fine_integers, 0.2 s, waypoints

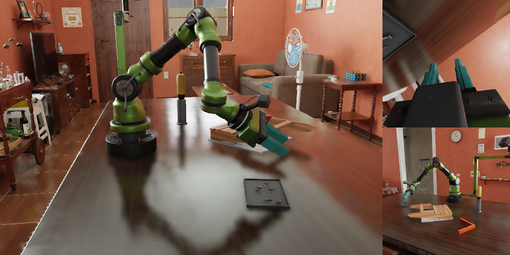R 406 -318 98, 83 -1 -56, 28 88 40, 36. Camera 73 -1130 382, 11 96 -27, 99 -12 -2
40574,-31766,9831,5481,21113,2829,3561

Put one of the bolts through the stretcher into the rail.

38506,-35668,9241,3824,21076,1961,3561
